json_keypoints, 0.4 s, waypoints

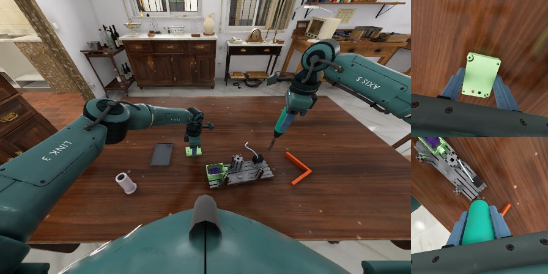R 479 -270 270, 1 1 -100, 94 -35 0, 36. L 557 61 33, -1 8 -100, -98 -17 0, 50. Base. Head 0 45. Camera 111 0 573, 71 0 -71, 0 -100 0
{"right": {"points": [478.3, -271.5, 390.2, 453.0, -260.5, 270.1, 505.6, -280.0, 270.4]}, "left": {"points": [558.5, 51.6, 152.9, 522.7, 54.5, 33.1, 591.6, 66.7, 33.3]}, "base": [0.0, 0.0, 0.000], "head": [-0.001, 0.787]}

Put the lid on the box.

{"right": {"points": [478.0, -271.3, 391.6, 469.5, -266.6, 271.6, 488.6, -273.6, 271.7]}, "left": {"points": [463.6, -20.8, 235.2, 433.7, -23.8, 115.2, 493.3, -14.5, 115.3]}}
